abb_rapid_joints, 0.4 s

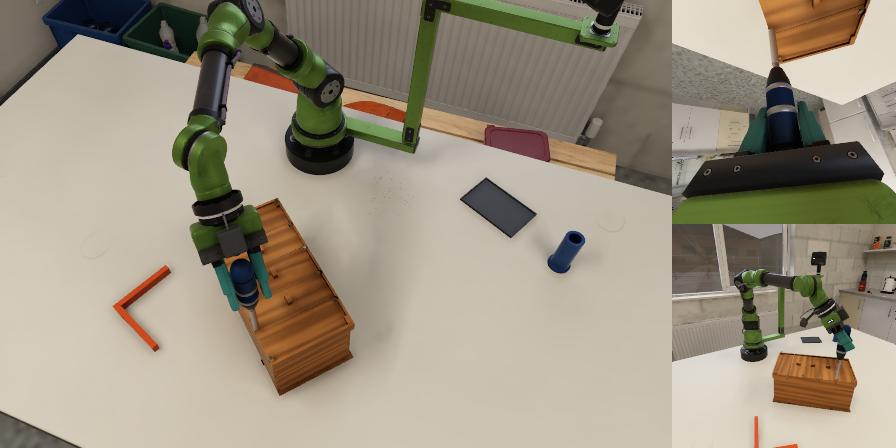R joints 30 34 54 72 -24 62 -48, 562 121 301, 43 44 -79, -71 71 1, 38. Camera 871 370 1014, -54 -20 -82, -36 93 1
MoveAbsJ [29.8,33.6,53.8,72.2,-24.2,62.0,-48.0], vmax, fine, tool0;
g_MoveTo 38.3;

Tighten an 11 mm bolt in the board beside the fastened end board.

MoveAbsJ [29.7,33.9,53.6,72.4,-24.4,61.8,-47.9], vmax, fine, tool0;
g_MoveTo 28.3;
